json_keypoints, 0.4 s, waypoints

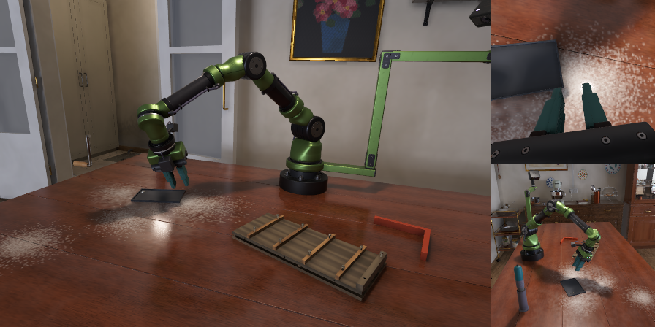R 309 -320 75, -44 7 -89, -32 92 23, 28. Camera 1030 119 371, -91 -30 -27, -32 95 3
{"arm": {"points": [362.5, -328.4, 182.1, 316.8, -341.7, 69.3, 301.6, -297.5, 80.5]}}

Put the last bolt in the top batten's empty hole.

{"arm": {"points": [350.3, -451.3, 146.9, 282.7, -484.9, 50.5, 275.0, -437.5, 51.3]}}
